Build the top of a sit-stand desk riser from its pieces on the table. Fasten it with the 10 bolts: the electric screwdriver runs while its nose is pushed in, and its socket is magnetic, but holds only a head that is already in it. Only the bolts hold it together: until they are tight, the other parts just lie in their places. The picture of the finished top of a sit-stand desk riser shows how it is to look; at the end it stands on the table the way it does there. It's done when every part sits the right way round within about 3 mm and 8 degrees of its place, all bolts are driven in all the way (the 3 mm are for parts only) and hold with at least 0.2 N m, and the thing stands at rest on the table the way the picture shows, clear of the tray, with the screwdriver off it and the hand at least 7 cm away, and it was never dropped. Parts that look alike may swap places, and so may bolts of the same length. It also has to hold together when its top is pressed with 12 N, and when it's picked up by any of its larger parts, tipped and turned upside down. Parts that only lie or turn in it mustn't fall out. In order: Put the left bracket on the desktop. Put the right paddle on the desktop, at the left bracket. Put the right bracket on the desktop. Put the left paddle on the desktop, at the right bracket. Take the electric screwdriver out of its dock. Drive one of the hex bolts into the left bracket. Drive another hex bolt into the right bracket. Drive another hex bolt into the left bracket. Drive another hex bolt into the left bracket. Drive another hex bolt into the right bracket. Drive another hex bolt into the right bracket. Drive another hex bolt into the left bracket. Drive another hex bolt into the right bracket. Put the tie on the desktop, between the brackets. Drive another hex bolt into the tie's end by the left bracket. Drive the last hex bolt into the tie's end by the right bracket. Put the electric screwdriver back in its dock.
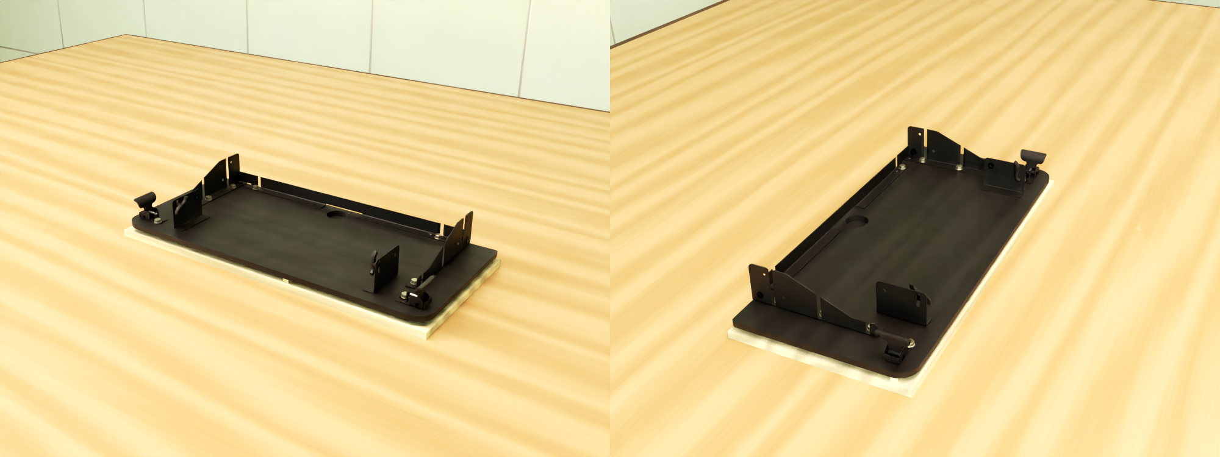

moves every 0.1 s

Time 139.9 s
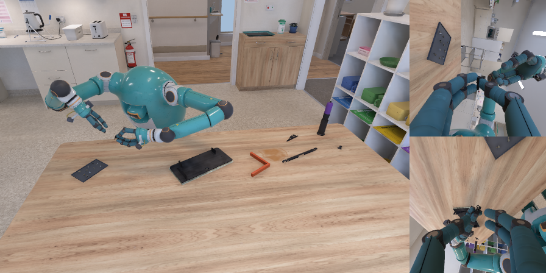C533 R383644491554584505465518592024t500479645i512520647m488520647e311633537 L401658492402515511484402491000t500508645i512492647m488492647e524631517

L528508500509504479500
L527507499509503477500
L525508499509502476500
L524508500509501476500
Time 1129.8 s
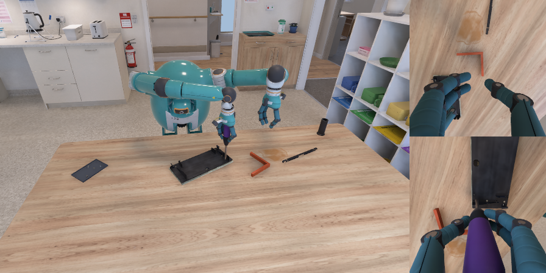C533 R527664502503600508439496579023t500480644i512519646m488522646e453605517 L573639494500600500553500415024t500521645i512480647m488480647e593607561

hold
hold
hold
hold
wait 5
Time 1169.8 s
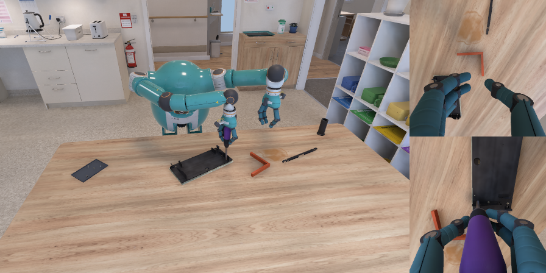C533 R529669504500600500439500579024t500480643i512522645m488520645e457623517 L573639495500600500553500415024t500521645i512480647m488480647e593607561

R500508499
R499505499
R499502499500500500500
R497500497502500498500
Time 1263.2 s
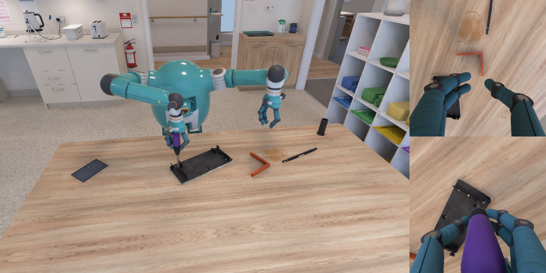C533 R468666485498600501407498538024t500480644i512522646m488520646e398597505 L573639494500600500553500415024t500521645i512480647m488480647e593607561

R500502501
R500502500
R501502500
hold
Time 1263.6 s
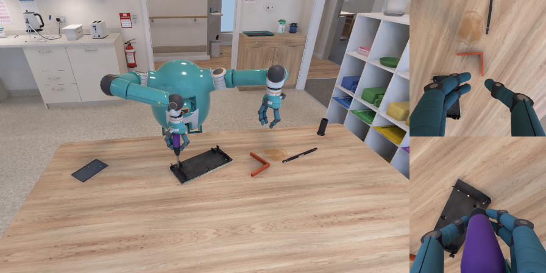C533 R468667485498600501407498538024t500480644i512522646m488520646e398597504 L573639494500600500553500415024t500521645i512480647m488480647e593607561

hold
hold
hold
hold
hold
hold
hold
hold
hold
hold
hold
hold
hold
hold
hold
Ri500477492
hold
hold
hold
hold
R500501500
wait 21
R500503500
R500505500
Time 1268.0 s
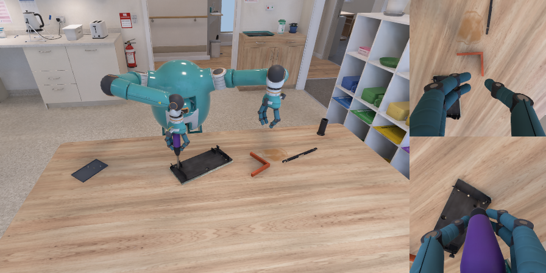C533 R468667485498600501407498538024t500480644i512522646m488520646e398597504 L573639495500600500553500415024t500521645i512480647m488480647e593607561

R500507500
R500508500
R500508500
R499508500
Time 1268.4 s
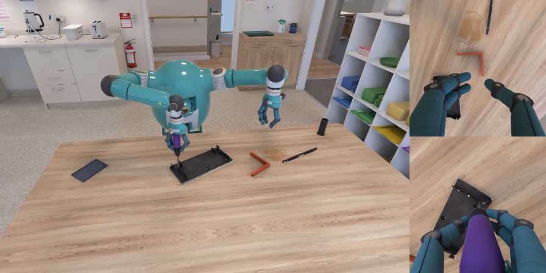C533 R468668485498600501407498538024t500480644i512522646m488520646e398598504 L573639495500600500553500415024t500521645i512480647m488480647e593607561

R499509500
R499510500
Ri500477491m500479491
R499510500
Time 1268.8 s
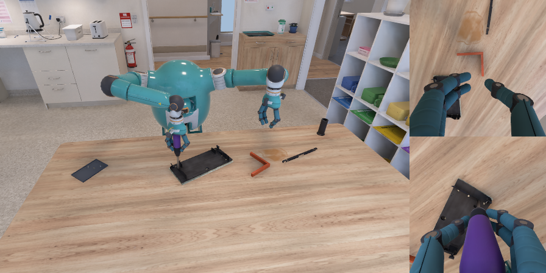C533 R468668485498600501407498538024t500480644i512522646m488520645e398598504 L573639495500600500553500415024t500521645i512480647m488480647e593607561

hold
R499510500m500479492
R499511500
hold
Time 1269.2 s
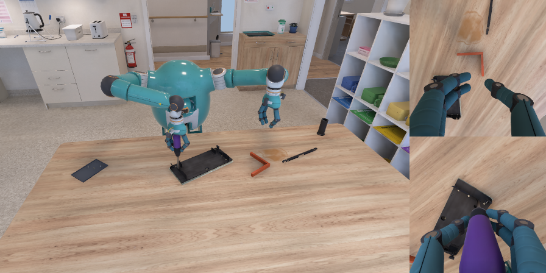C533 R468668485498600500407498538024t500480644i512522645m488520645e398598504 L573639495500600500553500415024t500521645i512480647m488480647e593607561

hold
hold
hold
hold
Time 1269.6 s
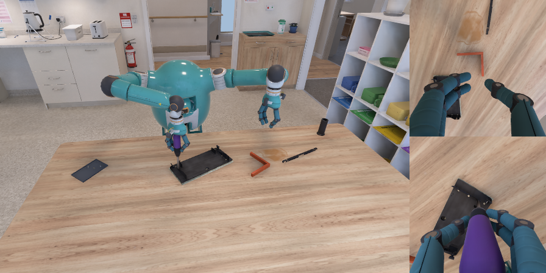C533 R468668485498600500407498538024t500480644i512522645m488520645e398598504 L573639495500600500553500415024t500521645i512480647m488480647e593607561

hold
R499511500
hold
hold
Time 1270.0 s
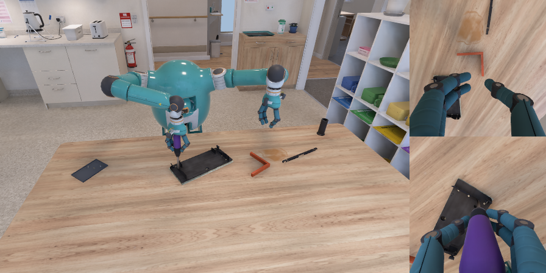C533 R468669485498600500407498538024t500480644i512522645m488520645e398599504 L573639495500600500553500415024t500521645i512480647m488480647e593607561

hold
hold
hold
hold
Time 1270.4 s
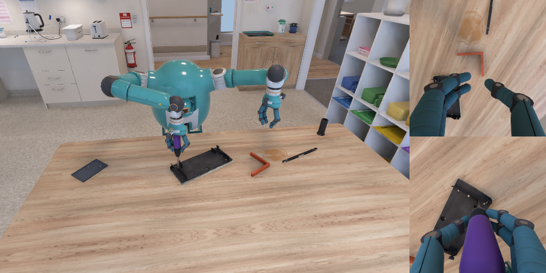C533 R468669485498600501407498538024t500480644i512522645m488520645e398599504 L573639495500600500553500415024t500521645i512480647m488480647e593607561

R499511500
hold
hold
hold
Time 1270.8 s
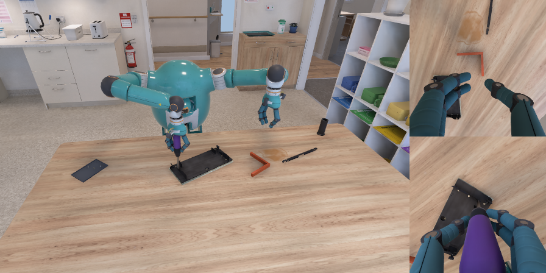C533 R468669485498600500407498537024t500480644i512522645m488521645e398599504 L573639495500600500553500415024t500521645i512480647m488480647e593607561

hold
hold
hold
Re494599486
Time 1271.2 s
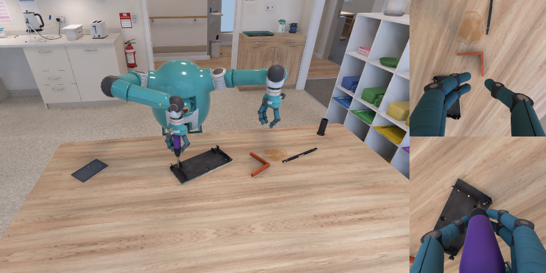C533 R469669485498600500407498537024t500480644i512522645m488521645e398599504 L573639495500600500553500415024t500521645i512480647m488480647e593607561

Le500500500
Re494571493
R502502497500499499500t500527487e501482502 L500498497e500501500
hold
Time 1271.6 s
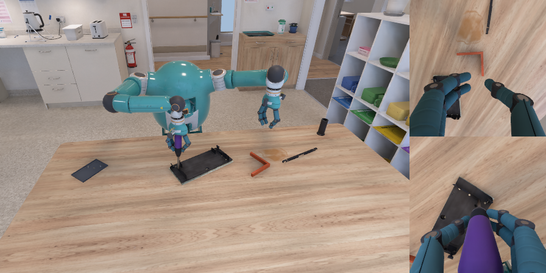C533 R469669486497600500406497535024t500480643i512523645m488521645e398616500 L573640494500600500553500415024t500521645i512480647m488480647e593608561

hold
R501503500501500499500
hold
hold
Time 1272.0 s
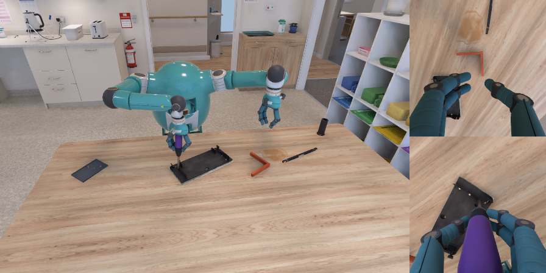C533 R470669486497600501406497535024t500480644i512522645m488521645e399611501 L573639494500600500553500415024t500521645i512480647m488480647e593609561

hold
hold
hold
hold
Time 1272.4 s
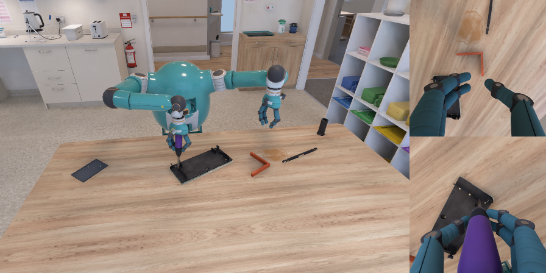C533 R470669486497600501406497535024t500480644i512522645m488521645e399611501 L573639494500600500553500415024t500521645i512480647m488480647e593609561

hold
hold
hold
hold
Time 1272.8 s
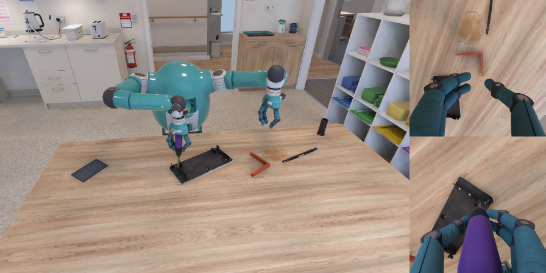C533 R470669486497600501406497535024t500480644i512523645m488521645e399611501 L573639495500600500553500415024t500521645i512480647m488480647e593609561

hold
hold
hold
hold
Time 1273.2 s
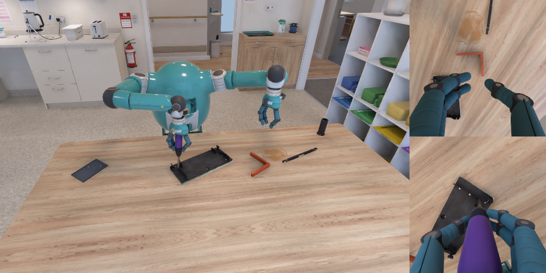C533 R470669486497600501406497535024t500480644i512523645m488521645e399611501 L573639495500600500553500415024t500521645i512480647m488480647e593609561

hold
hold
hold
hold
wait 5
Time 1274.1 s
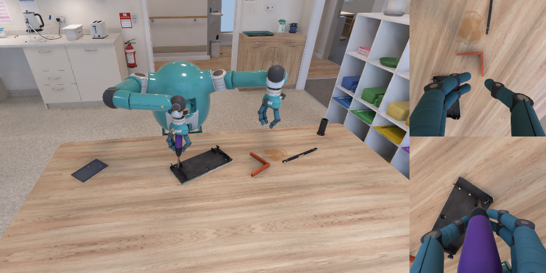C533 R470669486497600501406497535024t500480644i512523645m488521645e399611501 L573639495500600500553500415024t500521645i512480647m488480647e593609561

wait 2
R500501500
R500499500
R501496500i500477492
R502495501500500500500
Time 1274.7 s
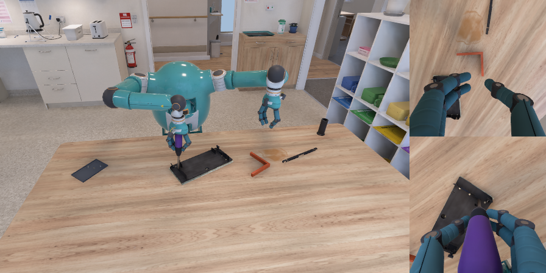C533 R470668486497600501406497535024t500480644i512522645m488521645e399611501 L573639494500600500553500415024t500521645i512480647m488480647e593609561

R505495503497500503500
R510495506494500506500
R514498510492500510500
R516501512491500513500
